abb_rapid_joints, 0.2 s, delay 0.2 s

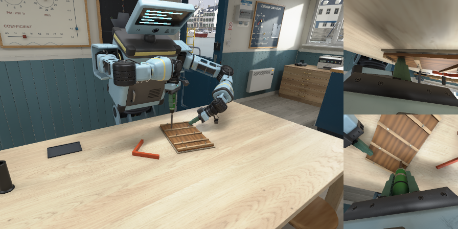R joints 114 10 -89 118 -91 91 78, 325 21 940, 0 0 -100, 50 -86 0, 30. L joints 91 53 -99 103 -57 67 78, 326 167 790, -55 -55 -63, 71 -70 0, 0. Torso joints 418. Base. Camera 1241 -632 1321, -76 54 -37, 57 82 3
T_ROB_R: MoveAbsJ [114.4,10.0,-89.4,118.2,-90.7,90.7,78.0], vmax, fine, tool0;
T_ROB_R: g_MoveTo 29.6;
T_ROB_L: MoveAbsJ [91.3,52.7,-99.2,103.3,-56.6,66.8,77.8], vmax, fine, tool0;
T_ROB_L: g_MoveTo 0.0;
Set_torso [417.6];
Set_base [0.0,0.0,0.0];

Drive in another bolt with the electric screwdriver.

T_ROB_R: MoveAbsJ [114.4,10.0,-89.3,117.6,-90.6,90.8,77.4], vmax, fine, tool0;
T_ROB_R: g_MoveTo 0.2;
T_ROB_L: MoveAbsJ [91.1,52.5,-99.6,103.2,-57.5,66.4,77.9], vmax, fine, tool0;
